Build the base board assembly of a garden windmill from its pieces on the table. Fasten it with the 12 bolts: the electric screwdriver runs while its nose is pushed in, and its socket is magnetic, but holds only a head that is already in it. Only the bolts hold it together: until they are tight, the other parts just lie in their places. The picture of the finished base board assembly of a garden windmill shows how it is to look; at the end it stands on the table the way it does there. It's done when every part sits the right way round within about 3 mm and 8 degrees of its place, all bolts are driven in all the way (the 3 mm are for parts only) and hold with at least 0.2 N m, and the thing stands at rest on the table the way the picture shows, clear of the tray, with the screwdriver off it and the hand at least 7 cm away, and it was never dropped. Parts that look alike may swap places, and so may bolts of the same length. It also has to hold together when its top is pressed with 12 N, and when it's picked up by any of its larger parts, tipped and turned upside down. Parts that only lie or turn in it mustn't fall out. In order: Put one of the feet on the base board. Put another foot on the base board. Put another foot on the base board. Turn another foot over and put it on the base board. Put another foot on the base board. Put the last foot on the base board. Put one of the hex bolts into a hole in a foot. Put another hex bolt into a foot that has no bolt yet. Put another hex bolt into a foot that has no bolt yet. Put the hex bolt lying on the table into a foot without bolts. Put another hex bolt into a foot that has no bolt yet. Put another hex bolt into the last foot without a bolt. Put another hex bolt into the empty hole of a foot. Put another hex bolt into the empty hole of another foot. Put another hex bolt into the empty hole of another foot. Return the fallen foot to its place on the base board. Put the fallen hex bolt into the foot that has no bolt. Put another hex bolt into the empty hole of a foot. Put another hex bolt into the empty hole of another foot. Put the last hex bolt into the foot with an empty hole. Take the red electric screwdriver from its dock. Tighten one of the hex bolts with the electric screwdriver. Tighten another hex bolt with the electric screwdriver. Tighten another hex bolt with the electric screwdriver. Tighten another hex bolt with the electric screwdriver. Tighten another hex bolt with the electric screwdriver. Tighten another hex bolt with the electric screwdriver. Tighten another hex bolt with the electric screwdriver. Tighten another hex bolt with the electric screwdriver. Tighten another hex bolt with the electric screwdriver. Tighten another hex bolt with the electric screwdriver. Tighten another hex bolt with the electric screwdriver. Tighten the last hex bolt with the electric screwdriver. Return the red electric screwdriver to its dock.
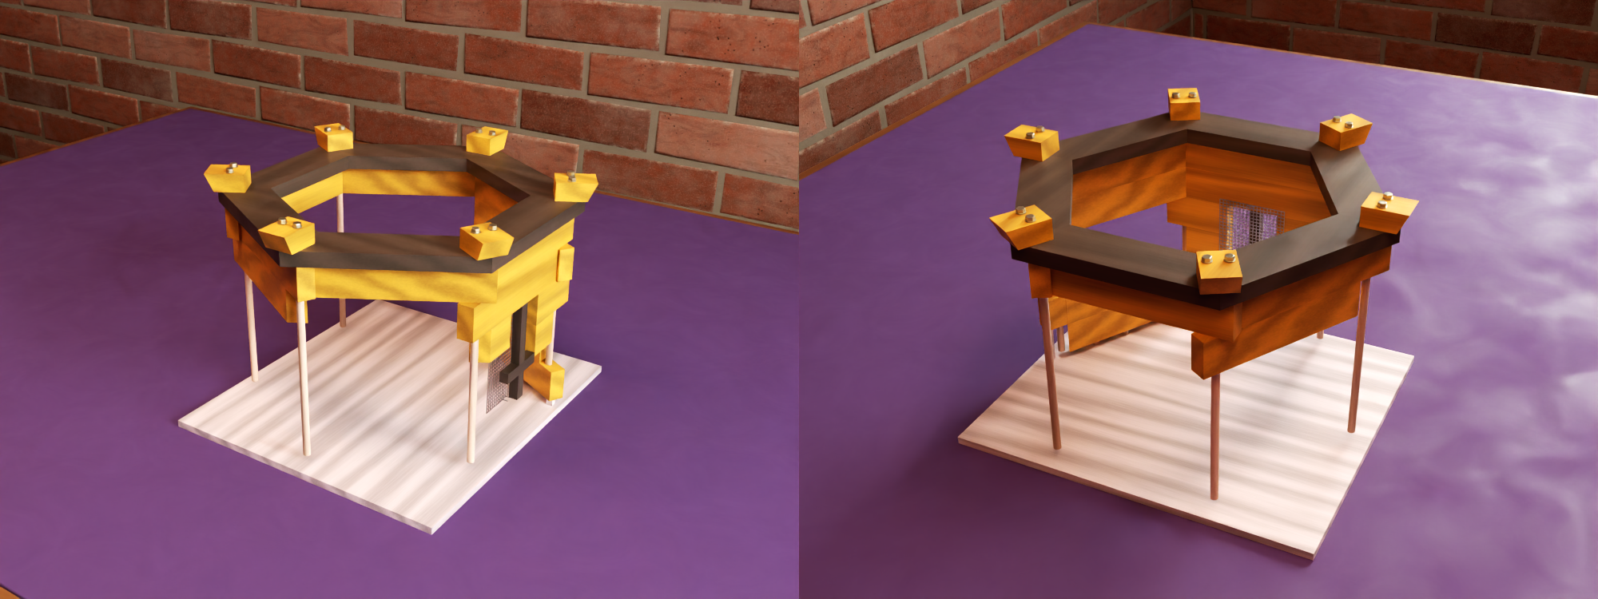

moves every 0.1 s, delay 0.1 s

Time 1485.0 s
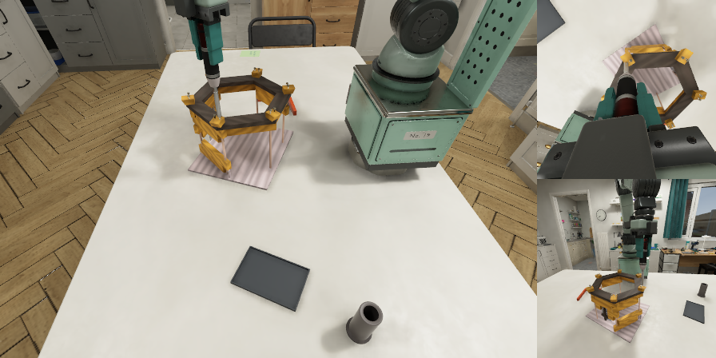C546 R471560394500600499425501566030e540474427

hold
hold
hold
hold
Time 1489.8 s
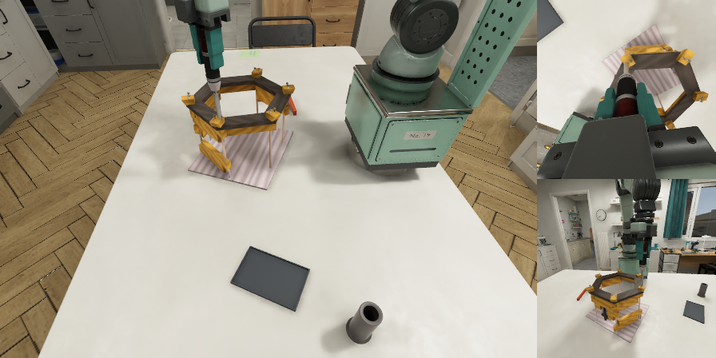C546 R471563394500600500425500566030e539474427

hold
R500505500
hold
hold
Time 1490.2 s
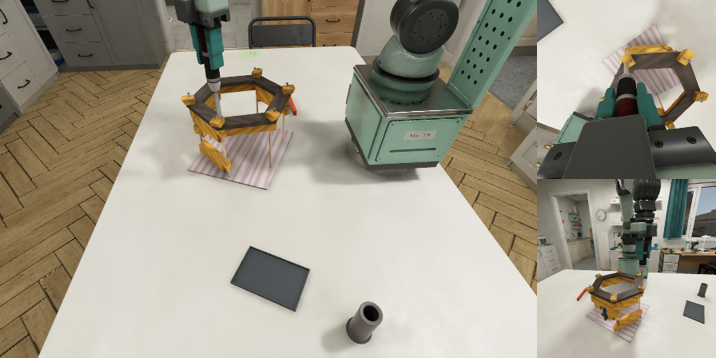C546 R471563394501600500425501566030e539475427

hold
hold
R500505500
hold
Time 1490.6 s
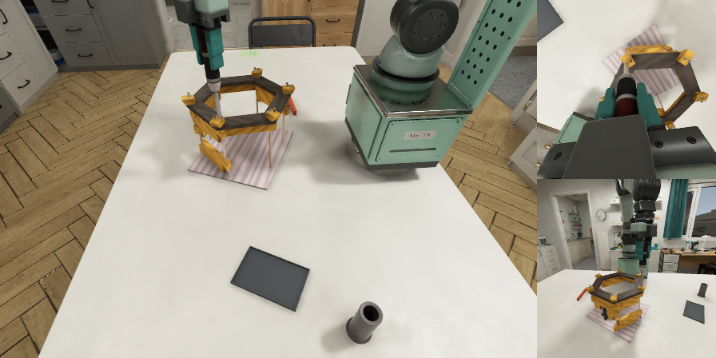C546 R471563394501600500425501566030e539475427

hold
hold
hold
hold
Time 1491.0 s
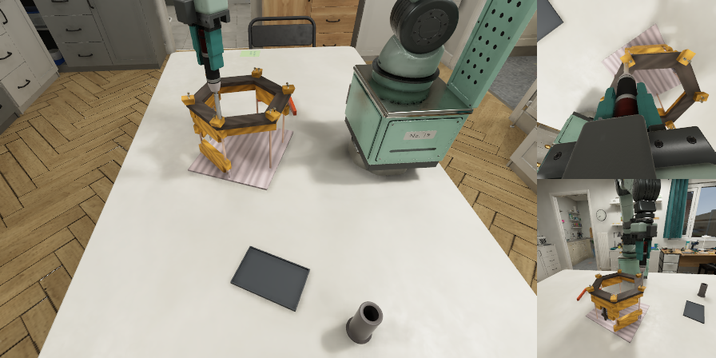C546 R471563394501600500425501566030e539475427

R500505500
hold
hold
hold
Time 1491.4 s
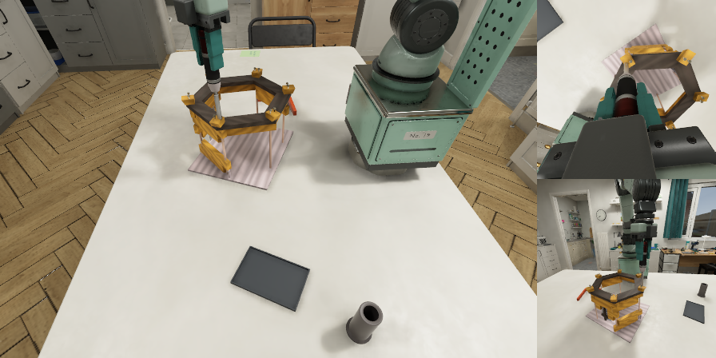C546 R471563394501600500425501566030e539475427

hold
R501505500
hold
hold
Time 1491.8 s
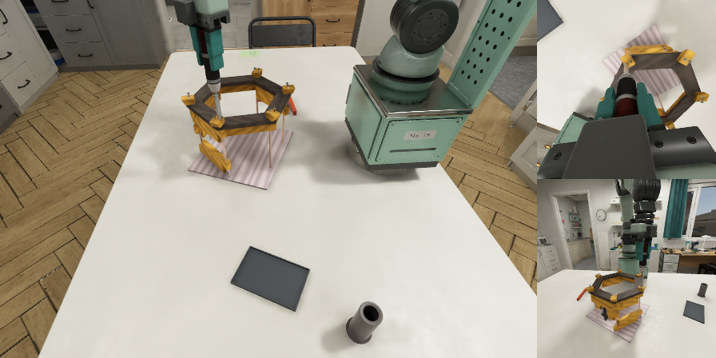C546 R471563394501600500425500566030e539475427

hold
hold
R500505500
hold
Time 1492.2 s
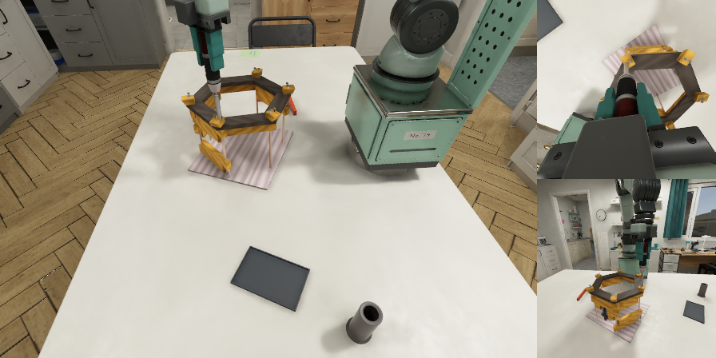C546 R471564394500600500425500566030e539475427

hold
hold
hold
hold
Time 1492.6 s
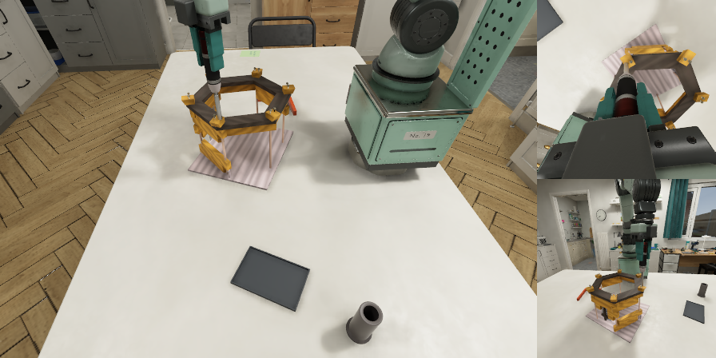C546 R471564394501600500425500566030e539475427

hold
hold
hold
Re507496480
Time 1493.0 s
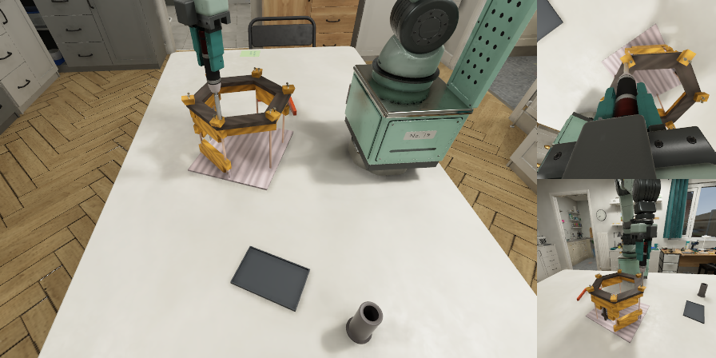C546 R471564394501600500425500566030e539475427

hold
R500505500500500501500
hold
hold
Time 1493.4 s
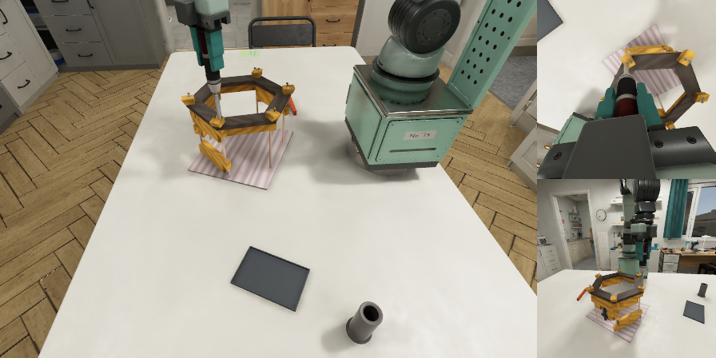C546 R471564394500600499425501566030e541474422

hold
R500504500
R500502500
R500500500
R500500500500498500500
